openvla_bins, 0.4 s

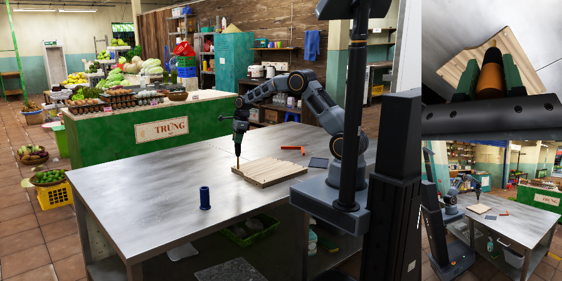R 133 -4 1681, -16 96 24, -14 -27 95, 32. Base. Camera 1415, -4 -96 -28

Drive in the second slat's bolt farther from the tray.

128 128 128 128 128 128 0 128 128 128
